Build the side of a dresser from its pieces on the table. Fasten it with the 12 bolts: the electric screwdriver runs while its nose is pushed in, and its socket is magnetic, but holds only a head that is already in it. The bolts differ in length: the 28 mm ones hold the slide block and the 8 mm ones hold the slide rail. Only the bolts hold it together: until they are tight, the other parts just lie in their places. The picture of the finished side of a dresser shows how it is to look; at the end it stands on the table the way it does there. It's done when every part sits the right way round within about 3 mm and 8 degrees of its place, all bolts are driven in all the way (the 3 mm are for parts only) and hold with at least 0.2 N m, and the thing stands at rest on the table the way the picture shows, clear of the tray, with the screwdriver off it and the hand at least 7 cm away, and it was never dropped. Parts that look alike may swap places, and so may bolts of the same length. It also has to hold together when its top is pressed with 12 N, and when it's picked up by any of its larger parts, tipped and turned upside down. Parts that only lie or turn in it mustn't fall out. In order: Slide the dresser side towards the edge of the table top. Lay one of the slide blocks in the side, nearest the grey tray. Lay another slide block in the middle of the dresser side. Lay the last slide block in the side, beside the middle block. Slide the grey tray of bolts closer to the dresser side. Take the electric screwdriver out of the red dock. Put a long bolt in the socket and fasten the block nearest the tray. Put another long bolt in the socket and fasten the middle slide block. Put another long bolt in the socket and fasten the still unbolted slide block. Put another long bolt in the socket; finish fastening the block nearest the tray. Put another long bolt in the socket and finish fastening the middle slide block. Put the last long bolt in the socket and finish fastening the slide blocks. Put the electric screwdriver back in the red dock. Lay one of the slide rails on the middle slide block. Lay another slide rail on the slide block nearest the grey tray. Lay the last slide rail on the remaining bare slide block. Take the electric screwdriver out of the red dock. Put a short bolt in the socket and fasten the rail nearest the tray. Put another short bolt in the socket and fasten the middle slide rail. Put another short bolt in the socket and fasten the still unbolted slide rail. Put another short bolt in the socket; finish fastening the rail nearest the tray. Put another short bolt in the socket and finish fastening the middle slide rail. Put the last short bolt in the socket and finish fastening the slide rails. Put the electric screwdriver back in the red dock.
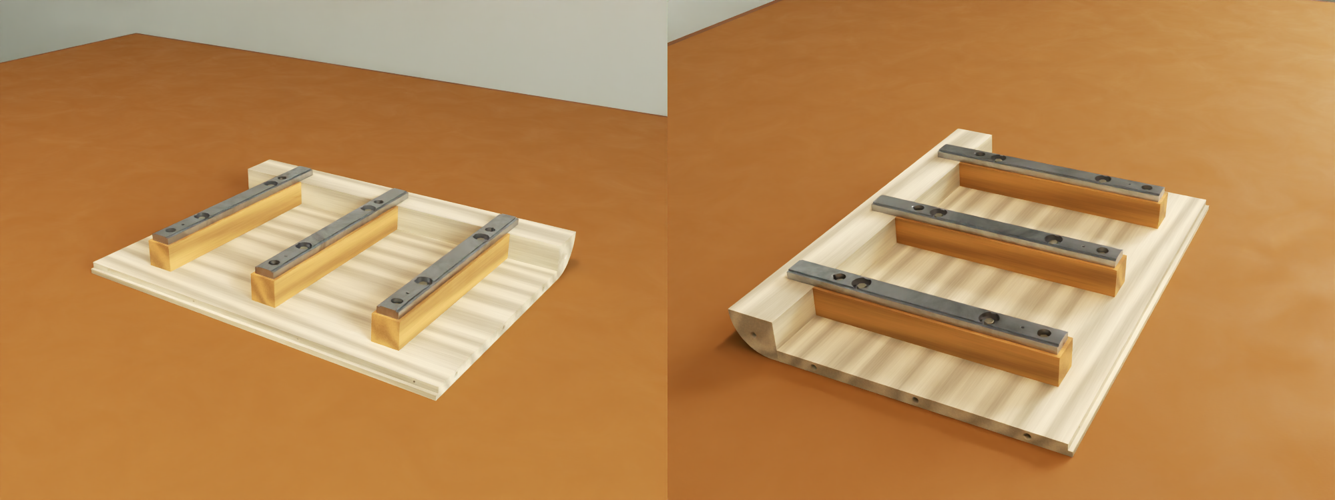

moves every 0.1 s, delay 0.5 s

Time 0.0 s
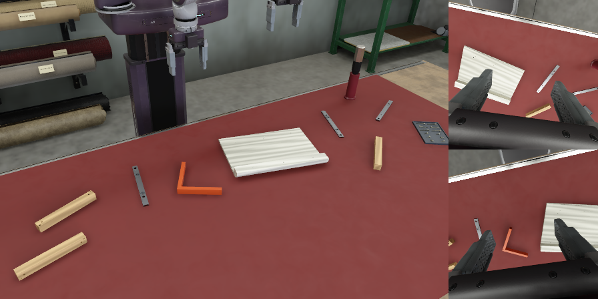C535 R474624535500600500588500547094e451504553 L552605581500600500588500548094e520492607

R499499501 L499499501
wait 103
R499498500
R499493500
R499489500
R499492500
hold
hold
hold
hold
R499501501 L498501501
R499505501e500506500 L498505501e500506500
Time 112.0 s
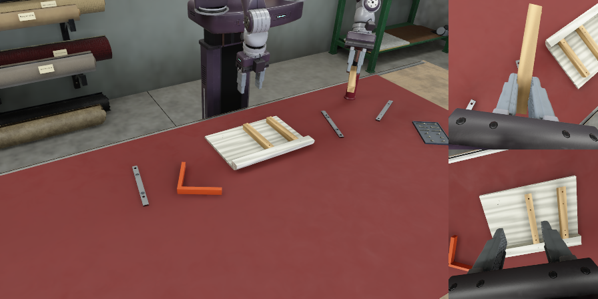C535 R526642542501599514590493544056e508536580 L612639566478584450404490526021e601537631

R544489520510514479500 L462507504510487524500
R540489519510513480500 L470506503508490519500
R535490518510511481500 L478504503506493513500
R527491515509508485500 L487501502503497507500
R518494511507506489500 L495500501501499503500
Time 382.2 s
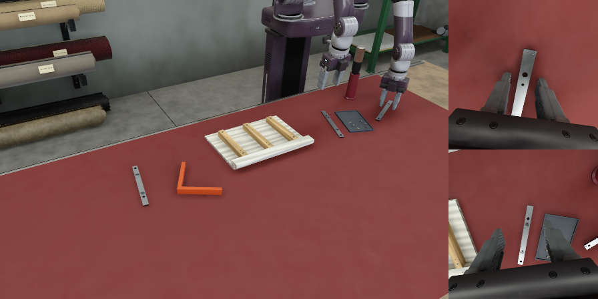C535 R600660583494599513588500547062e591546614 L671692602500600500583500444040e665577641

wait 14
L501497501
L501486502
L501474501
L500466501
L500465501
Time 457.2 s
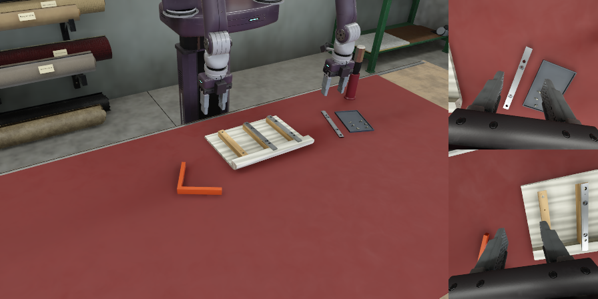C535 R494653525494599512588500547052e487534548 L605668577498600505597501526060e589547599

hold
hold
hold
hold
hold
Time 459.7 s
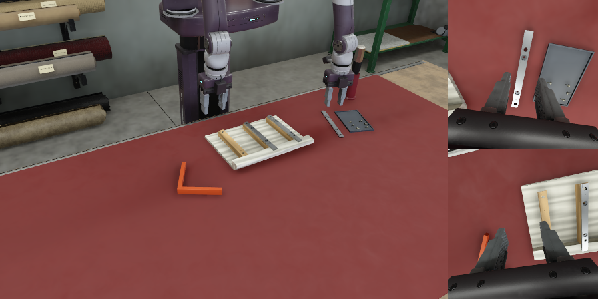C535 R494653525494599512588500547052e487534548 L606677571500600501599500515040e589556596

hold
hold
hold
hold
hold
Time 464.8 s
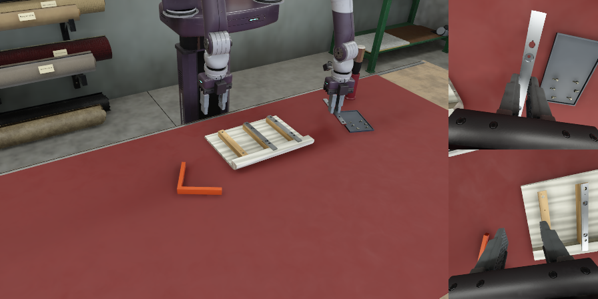C535 R494653525494599512588500547052e487534548 L606676568500600500599500516016e588556595

B500499500
B500491500
B500478501
B501464501
B501452501
B501444501
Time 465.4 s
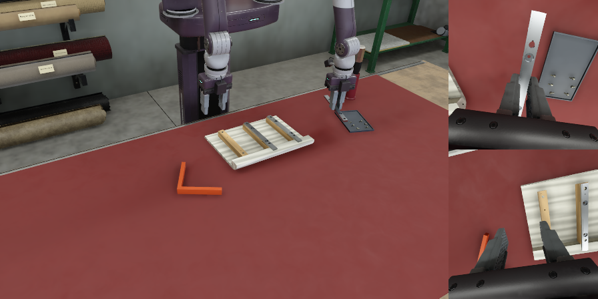C535 R494653525494599512588500547052e487534548 L606674567500600500599500516016e588555595

B501441501
B502442501
B502446502
B501454502
B500465501
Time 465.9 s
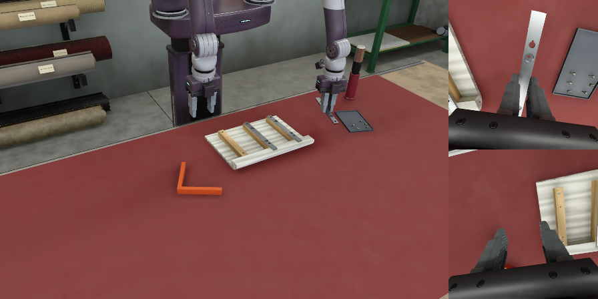C535 R479653516494599512588500548052e468534537 L591674559500600500599500516016e569555585

B500480500
hold
hold
hold
hold
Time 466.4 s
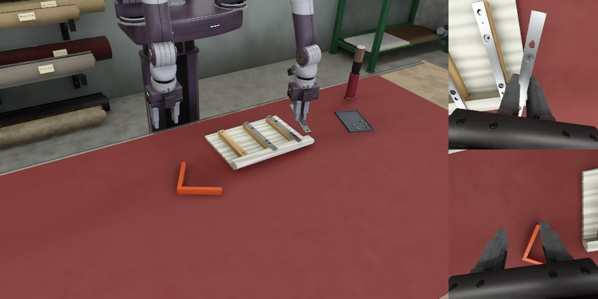C535 R454654502494599512588499548052e446534524 L566674545500600500599500516016e547555573

hold
hold
hold
hold
hold
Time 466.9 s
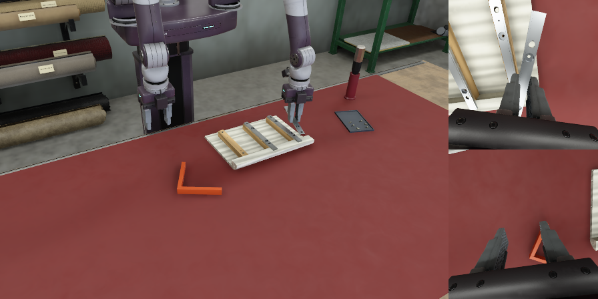C535 R453653501493599512588500548052e445534524 L564675545500600500599500516016e545555572

hold
hold
L494498498500508500500
L487498495500519500500
L480499492500529500500
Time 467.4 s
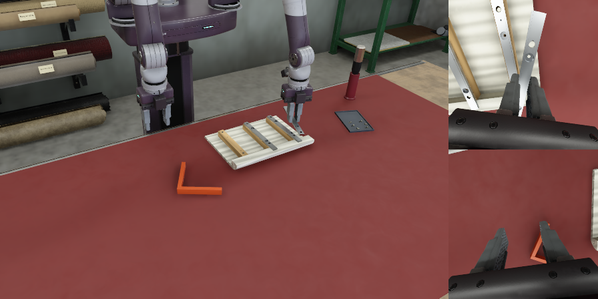C535 R452653501494599512588500548052e445534524 L564674544500600500599500516016e545555572

L476500490500537500500
L474501489500541500500
L474501489500541500500
L474501489500541500500
L473501488500541500500
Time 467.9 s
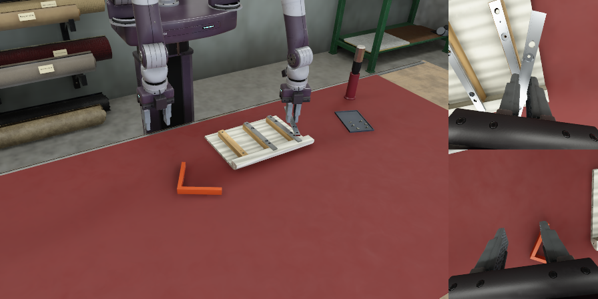C535 R452653501494599512588500548052e445534524 L560674543500600500600500497016e542555570

L473502488500541500500
L473502489499541500500
L473502489499542501500
L473501488500542501500
L474501488500541500500
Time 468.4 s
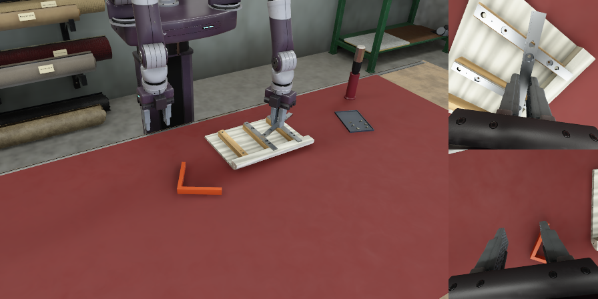C535 R452653501494599512588500548052e445534524 L545675536500600500564500423016e532556565

L474501489499541500500
L473500489500541500500
L473500490500541500500
L474500490500539501500
L476500490499537501500
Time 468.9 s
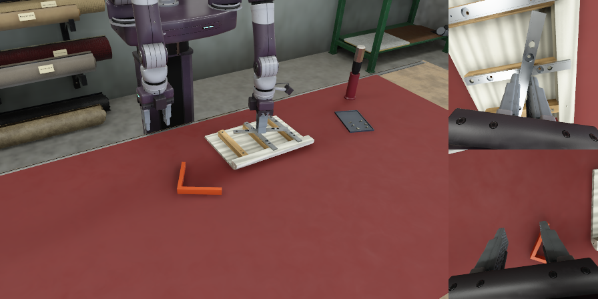C535 R452653501494599512588500548052e445534524 L531677530500600500497500400016e522558561

L481500493499530501500
L487499496500521500500
L493498498500511500500
hold
L500499501
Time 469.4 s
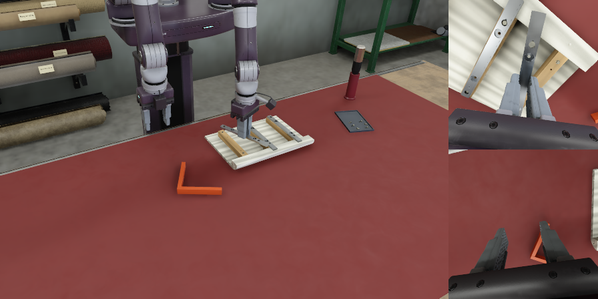C535 R452653501494599512588500548052e445534524 L517678523500600501429501430016e512560558

L501499501500500500500
hold
hold
hold
hold
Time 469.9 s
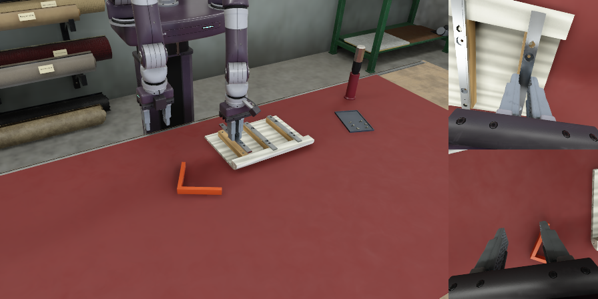C535 R452653501494599512588500548052e445534524 L512678521500600500413500451016e509561558

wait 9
L499503502497500499500
L499509502494500497500
L499512502494500497500
L499511501
L500507501498500499500
hold
hold
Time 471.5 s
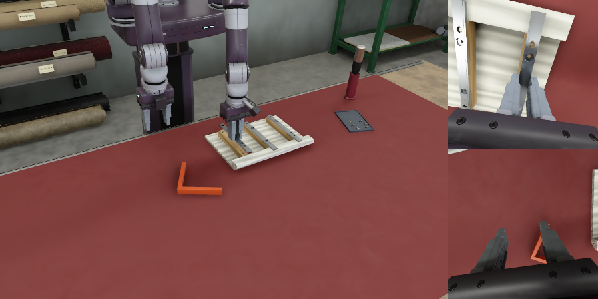C535 R452653501494599512588500548052e445534524 L512679522501600498413500451016e508562558

L500501501
hold
L500501501
L501502501
L501502501
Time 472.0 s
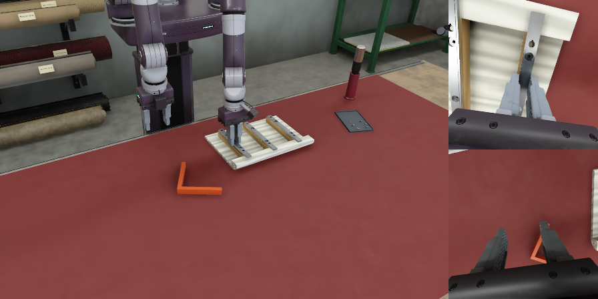C535 R452653501494599512588500548052e445534524 L512683522503600494413500451016e508564558

hold
hold
hold
hold
hold
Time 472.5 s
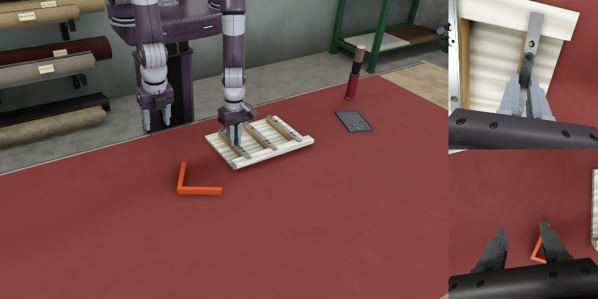C535 R452653501494599512588500548052e445534524 L512684522503600494413500451016e508564558

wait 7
L501499501
L501493502
L501487503499501500500
L500488502500501501500
hold
hold
hold
hold
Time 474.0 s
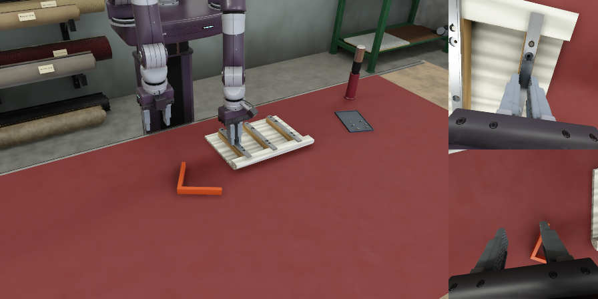C535 R452653501494599512588500548052e445534524 L512681522504600492412499452016e508562558

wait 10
L500502501497499498500
L500506500494498495500
L499508500494499496500
L499508501496500498500
L500507501
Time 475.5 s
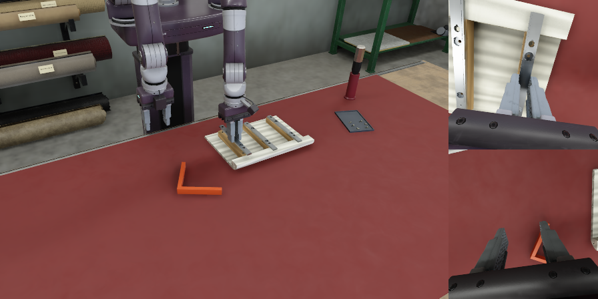C535 R452653501494599512588500548052e445534524 L512680522503600493412499452016e508561558

L501504500498500499500
hold
hold
hold
L501503501
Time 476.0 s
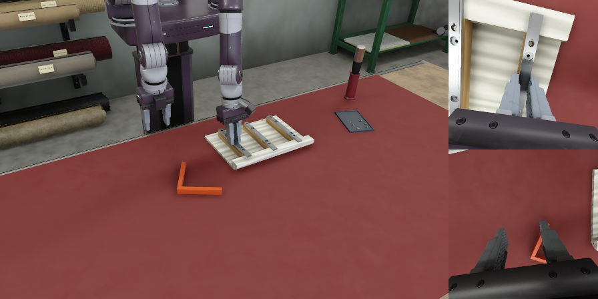C535 R452653501494599512588500548052e445534524 L512684522508599486413500451016e506564559

L501504501
L502504501
L502503501
L502502501500499499500
L502501501
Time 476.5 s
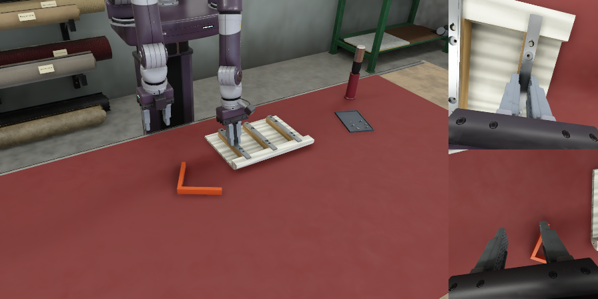C535 R452653501494599512588500548052e445534524 L512684522508599485413500451016e506564560

hold
hold
hold
hold
hold
hold
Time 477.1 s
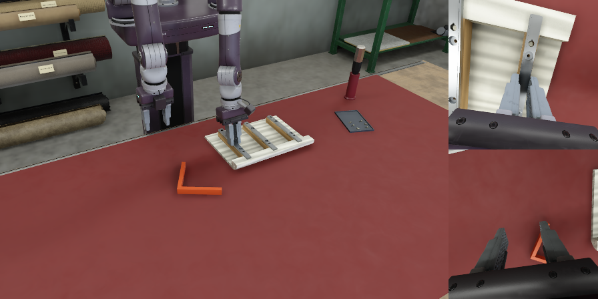C535 R452653501494599512588500548052e445534524 L512684522509599485413500451016e506564560

hold
hold
hold
L501499501
L501493502499500499500
L501488502498500499500
L500490503
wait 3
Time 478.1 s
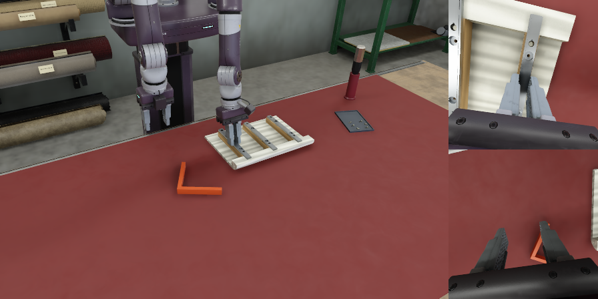C535 R452654501494599512588500548052e445534524 L512683522509598484413500451016e506563561

hold
hold
hold
hold
hold
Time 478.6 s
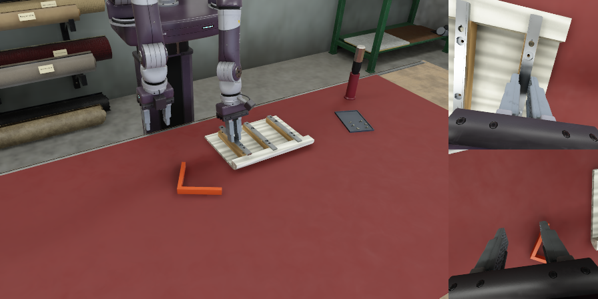C535 R452653501494599512588500548052e445534524 L512681522510598483413500450016e505561562

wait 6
L500500501
L500503500499501500500
L500506500
L500507501
L500505501499500501500
hold
hold
hold
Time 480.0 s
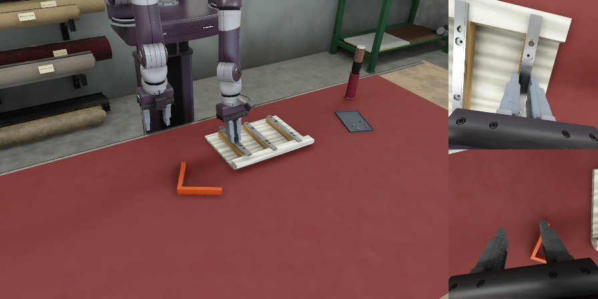C535 R452653501494599512588500548052e445534524 L512682522509598483413500451016e505563562

hold
hold
L500500501
L499502500500500499500
hold
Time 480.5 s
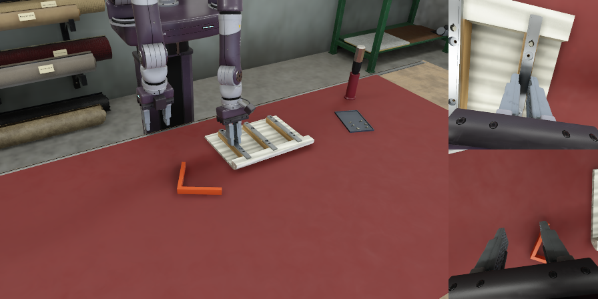C535 R452653501494599512588500548052e445534524 L512684522508598482413499451016e506564561

hold
L500501500
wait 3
L500500500
hold
hold
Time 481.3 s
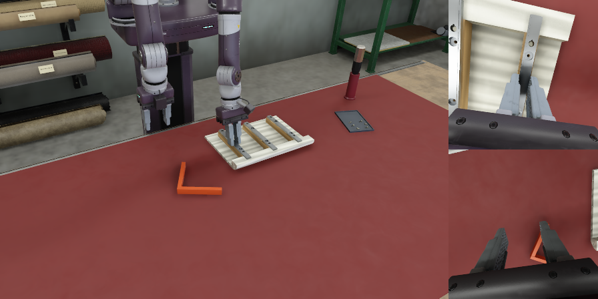C535 R452653501494599512588500548052e445534524 L512684522509598483412500452016e505564561

hold
Le500499493
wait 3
L500498501500500501500
L500498501501500501500
L500499501502501501500
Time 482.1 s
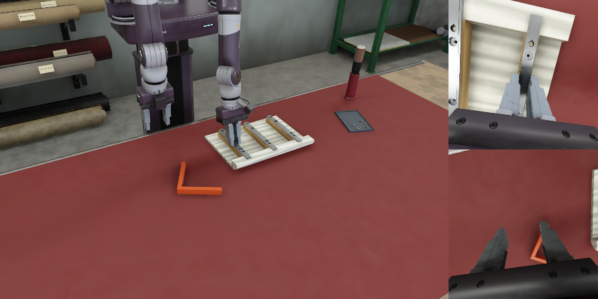C535 R452653501494599512588500548052e445533523 L512684522510598483412500452016e505564560

hold
hold
hold
hold
hold
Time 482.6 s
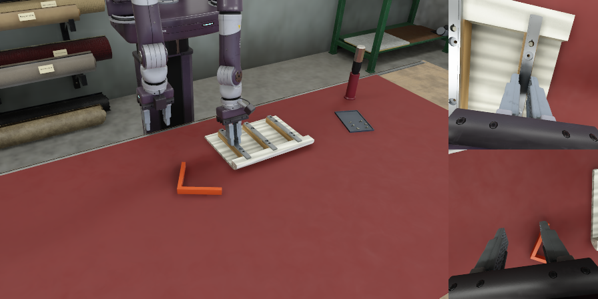C535 R452653501494599512588500548052e445534523 L512684522508598484412500452016e506563558

hold
L500501501
hold
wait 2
L499501502
hold
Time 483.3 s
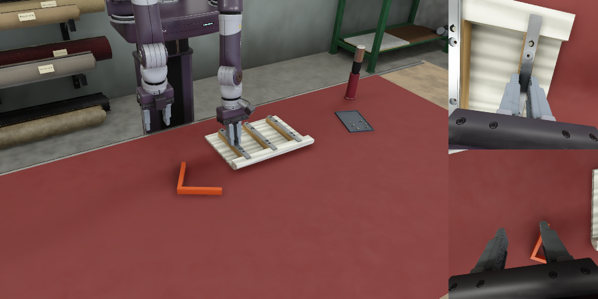C535 R452653501494599512588500548052e445534523 L512684522508598484412500452016e506563558

hold
hold
hold
hold
hold
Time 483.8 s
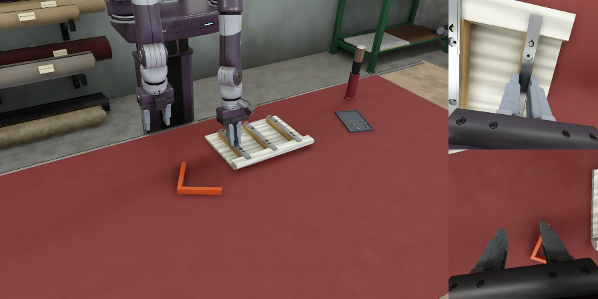C535 R452653501494599512588500548052e445534523 L512684522508598484412500452016e506563558

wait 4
L500500502
L500499502501501500520
hold
hold
hold
L500498501
L500489501
L501477499501499501516
L505473493505499502500
L509476489510500505500
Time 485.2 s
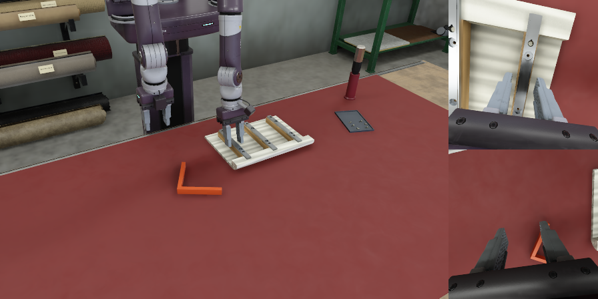C535 R452653501494599512588500548052e445534523 L512684522508599485412500453036e506563558

L508480486512500507500
L506484486510500507500
L505489491507500505500
L502494496
hold
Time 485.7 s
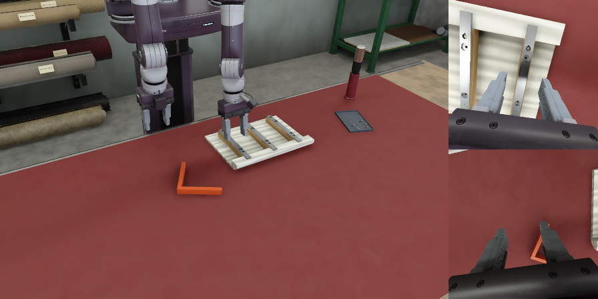C535 R452653501494599512588500548052e445534523 L514673518503600495412501452052e509555556

hold
hold
hold
hold
hold
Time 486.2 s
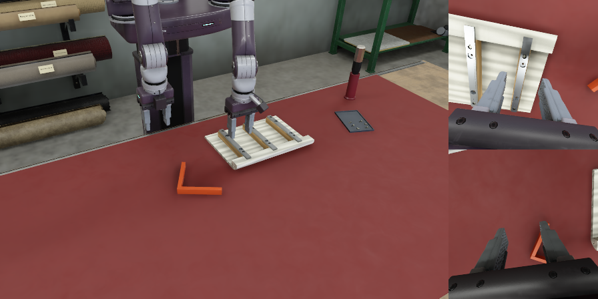C535 R452653501494599512588500548052e445533523 L515669514498600504412500452052e512557556

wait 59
R501498503 L502499503500497500500
R506494507 L508496507501487500500
R511490512499500499500 L514494512502475499500
R515486517498500499500 L519492517502466499500
R517484521498500499500 L521491520502461499500
R520484522498500499500 L522490520502459498500
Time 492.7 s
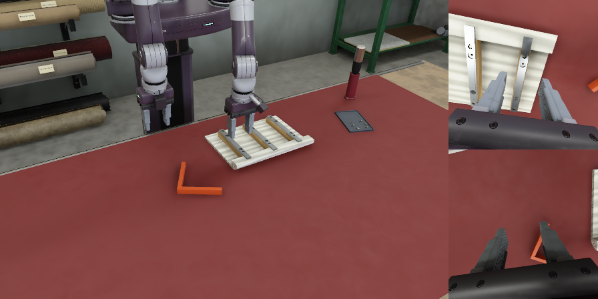C535 R452653501494599512588500548052e445533523 L516669514498600504413500451052e512557556

R521484522 L522490520503458498500
R521483522499500499500 L523490519503458498500
R521483522498500498500 L523491518503459498500
R520483523 L523490519503459498500
R519482524499501499500 L523489520504459497500
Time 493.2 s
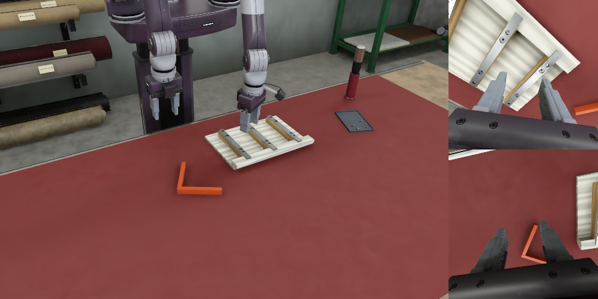C535 R460647510495599509588500548052e450526530 L526665522497600505459504409052e519551558

R519482524499501499500 L523489520504459497500
R519482523499500499500 L522489519504458497500
R519483524499500498500 L522489518504458497500
R519484524498500498500 L523490518504459497500
R519484523 L523491519503459496500
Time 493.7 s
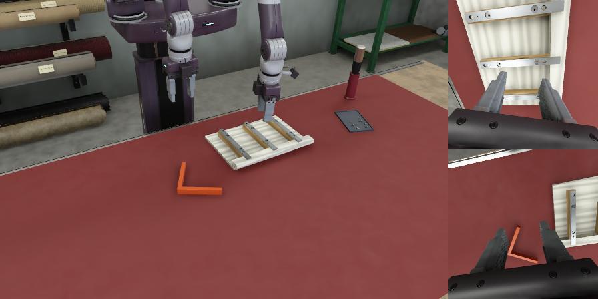C535 R473637523497600505588500547052e456517542 L540660533495600508544509411052e528544563

R518485522499500499500 L521491520504459496500
R515487518 L521490519504459496500
R511489515499500499500 L520491519504459496500
R508492510 L519492517504461496500
R506495506 L517492515504467496500
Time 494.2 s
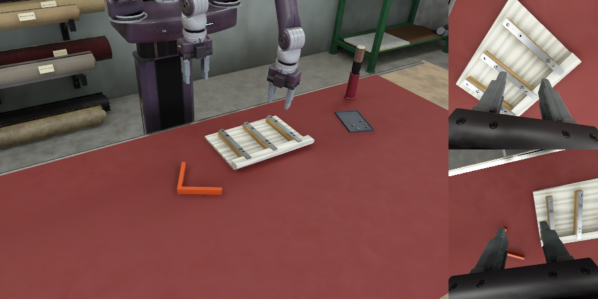C535 R483628535499600502588500547052e458510555 L553655543494599510595509469052e537539570

R503497503 L513493511503475497500
R500498501 L508495507502483498500
L503497503
L500498501500498500500
hold
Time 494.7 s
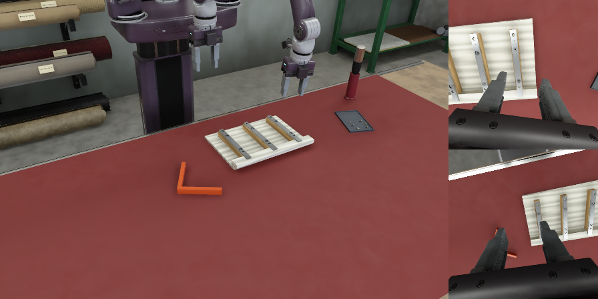C535 R489624541500600500588500547052e459507562 L563651551493599512594502534052e544536576

hold
hold
B500503500
B500509500
B500516500
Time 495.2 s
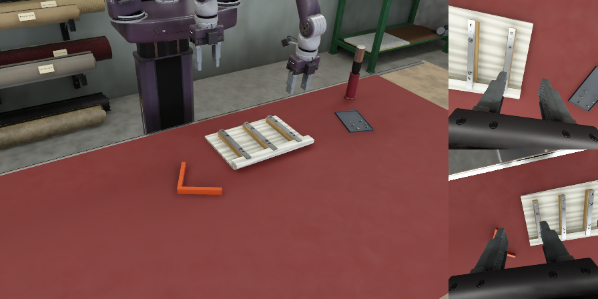C535 R489624541500600500588500547052e459507562 L565650553493599512588501548052e546535577

B500522500
B500529500
B500535501
B500540501
B500546501
B500551500
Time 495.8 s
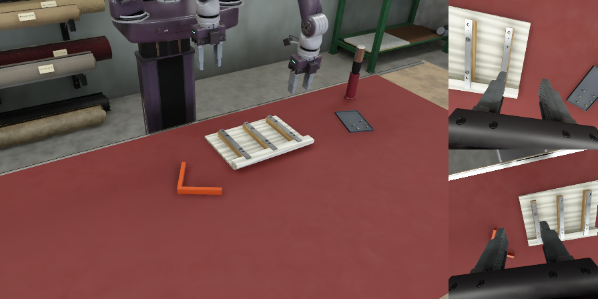C535 R493624543500600500588500547052e464507565 L569649555493599513588500548052e551535580

B500555500
B500559501
B500563501
B500566501
B500568501
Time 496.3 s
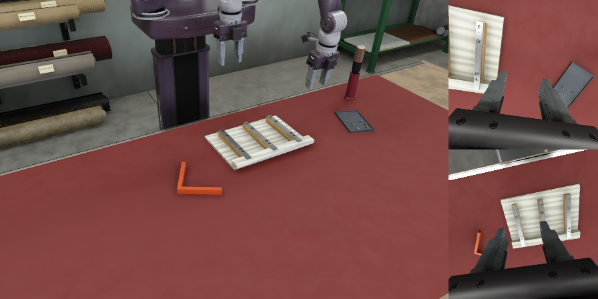C535 R512624553500600500588500548052e485507576 L588649566493599513588500548052e571535591

B500569501
B500571501
B500572501
B500571501
B500570501
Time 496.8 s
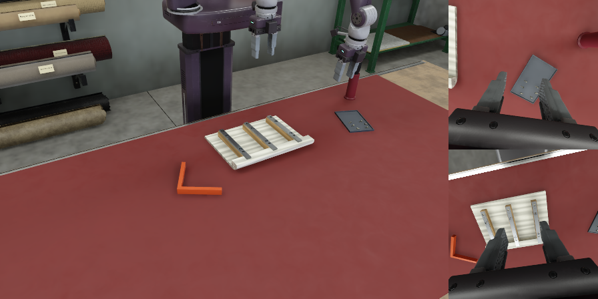C535 R542624569500600500588500548052e515507592 L618650582493599512588500548052e602535608

B500569501
B500568501
B500565501
B500562500
B500558500
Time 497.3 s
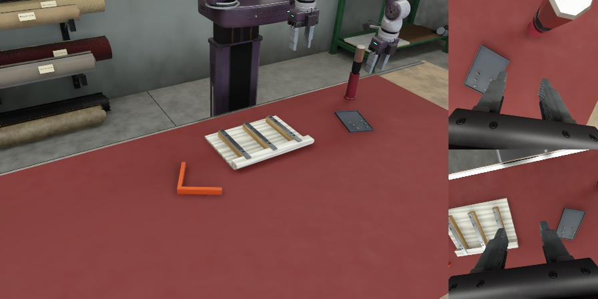C535 R577624588500600500588500548052e550507611 L653650601492599512587501549052e636535627

L498499500 B500554501
B500549501
B500544501
B500539500
B500533500
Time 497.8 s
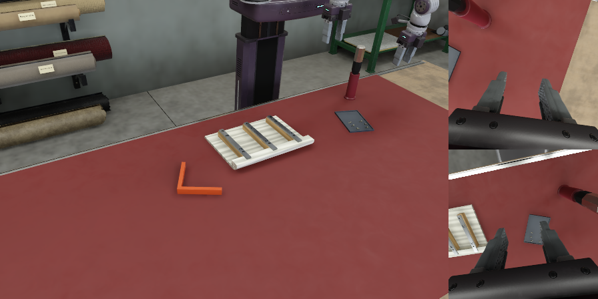C535 R608624606500600500588500548052e580507628 L684650619492599512587501549052e667535644

B500527500
B500520501
B500514500
B500507500
hold
